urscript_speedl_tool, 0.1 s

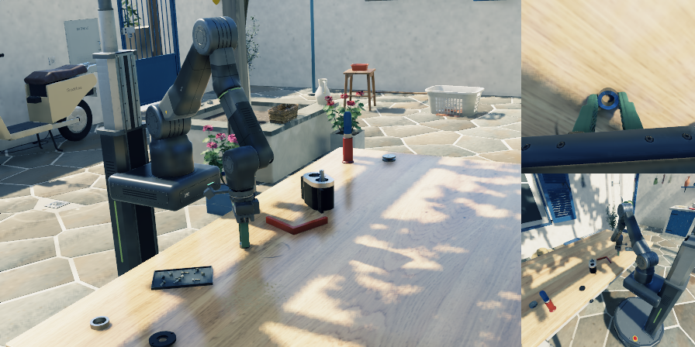R -78 662 1555, 0 100 0, -17 0 99, 28. Base. Camera 1441, -1 29 96, 100 5 0

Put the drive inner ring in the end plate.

speedl(in_tool([0.001, 0.002, -0.018, 0.00, 0.00, 0.00]), a=5)
rq_move(255)
set_base([0.000, 0.000, 0.00])
